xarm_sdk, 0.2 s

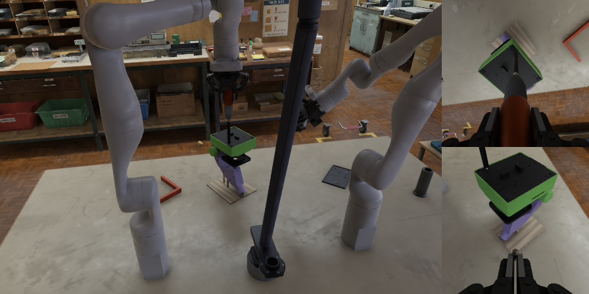R 365 -173 274, 13 73 -67, 98 -18 0, 2. L 338 45 440, 30 -6 -95, 18 98 -1, 34. Camera -644 199 813, 86 -11 -50, -14 -99 -3
right.set_servo_cartesian([365.5, -173.5, 273.9, -179.7, -48.2, 79.6])
right.set_gripper_position(19)
left.set_servo_cartesian([337.8, 45.2, 439.9, -179.5, 17.9, 169.7])
left.set_gripper_position(340)

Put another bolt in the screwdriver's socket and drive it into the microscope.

right.set_servo_cartesian([365.5, -173.4, 273.9, -179.7, -48.2, 79.6])
right.set_gripper_position(0)
left.set_servo_cartesian([337.9, 46.4, 435.2, -179.8, 18.1, 169.6])
left.set_gripper_position(0)
